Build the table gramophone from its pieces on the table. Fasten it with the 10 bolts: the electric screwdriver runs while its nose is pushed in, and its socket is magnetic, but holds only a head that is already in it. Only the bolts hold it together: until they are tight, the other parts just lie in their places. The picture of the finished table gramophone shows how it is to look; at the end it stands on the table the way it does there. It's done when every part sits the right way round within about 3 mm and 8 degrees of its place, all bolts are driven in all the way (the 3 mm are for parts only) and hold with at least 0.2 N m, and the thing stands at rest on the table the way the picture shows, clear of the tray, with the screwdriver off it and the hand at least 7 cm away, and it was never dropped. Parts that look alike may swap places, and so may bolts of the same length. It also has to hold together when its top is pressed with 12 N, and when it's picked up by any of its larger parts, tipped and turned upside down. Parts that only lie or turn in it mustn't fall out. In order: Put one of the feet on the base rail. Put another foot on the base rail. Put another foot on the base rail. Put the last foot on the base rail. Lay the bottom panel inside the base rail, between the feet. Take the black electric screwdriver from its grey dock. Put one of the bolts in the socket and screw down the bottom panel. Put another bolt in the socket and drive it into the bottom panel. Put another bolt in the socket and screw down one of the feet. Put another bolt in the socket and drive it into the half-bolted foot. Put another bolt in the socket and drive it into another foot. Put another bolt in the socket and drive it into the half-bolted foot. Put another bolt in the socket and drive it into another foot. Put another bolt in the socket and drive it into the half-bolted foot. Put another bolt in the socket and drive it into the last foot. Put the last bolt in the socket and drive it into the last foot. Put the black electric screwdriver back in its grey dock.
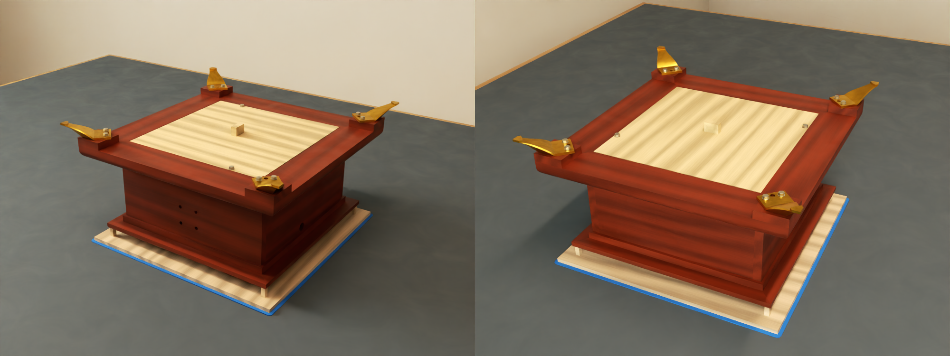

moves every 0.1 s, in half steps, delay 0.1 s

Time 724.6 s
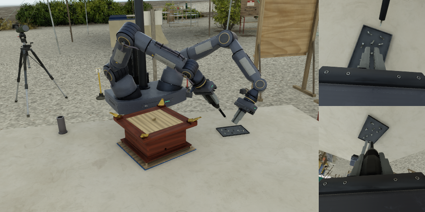C522 R562613555553582521435523572031e462527559 L594650565445580477453493588008e590547622

R419450500493500521500 L477506492538456482500
R421452501493500521500 L478506490537452480500
R423454502491500520500 L477506492535450479500
R423454502491500520500 L477506492532450477500
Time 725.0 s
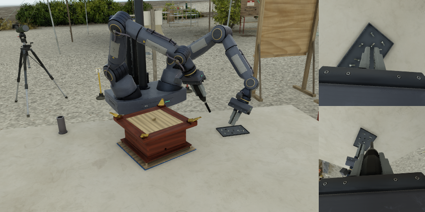C522 R545603556540590516432517571031e453516569 L590651563462591485426480565008e578539613

R421452501493500521500 L475506491530446476503
R424454501493500521500 L477506492526446474503
R423454502491500520500 L478508494522446473503
R424458501491500520500 L480510495517452475503
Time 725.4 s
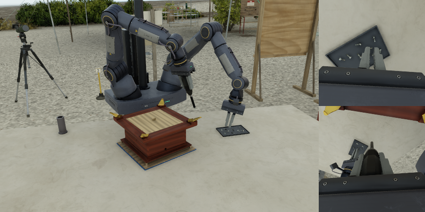C522 R529594556526596510430511570031e445510577 L585653561483598494405485527008e560535603

R424462501490500522500 L481510494515456478496
R424472501492500523500 L486512497510468483500
R424482501493500521500 L492512498504480489500
R431494500492500518500 L497508501503492495500
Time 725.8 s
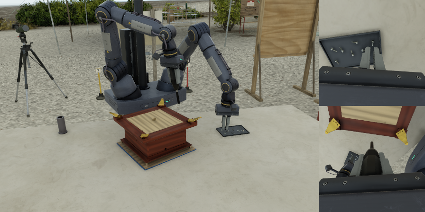C522 R513587556511599504428505570031e437507583 L581656560498600501400498499004e547537596

R443502502494500515500 L500504500
R461508501497500510500 L500500500500500500500
R477508501499500506500
R490506501
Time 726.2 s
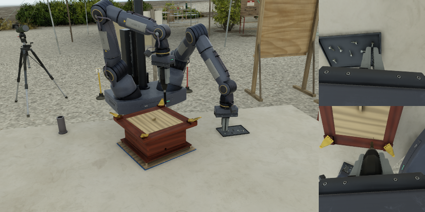C522 R503589555502600500428501570031e434506585 L581657560499600502400499496004e547538595

R496504502499500502500
hold
hold
hold
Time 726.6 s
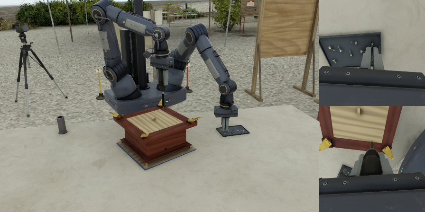C522 R502590555500600500428500570031e434506585 L581657560499600502400499496004e547538595

hold
hold
hold
hold
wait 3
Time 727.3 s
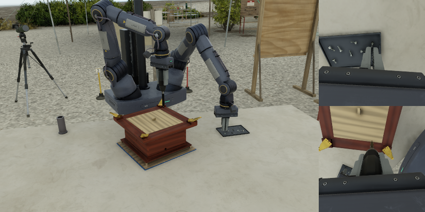C522 R502590555500600500428500570031e434506585 L581657560499600502400499497004e547538595

hold
hold
hold
hold
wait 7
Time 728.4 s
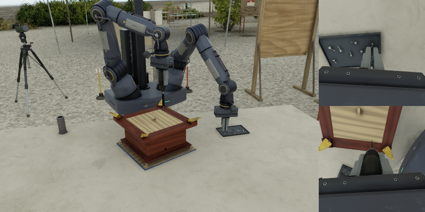C522 R502590555500600500428500570031e434506585 L581657560499600502400499497004e547538595

hold
hold
hold
hold
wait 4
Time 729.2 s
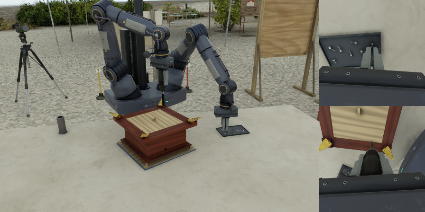C522 R502590555500600500428500570031e434506585 L581657560499600502400499497004e547538595

hold
hold
hold
hold
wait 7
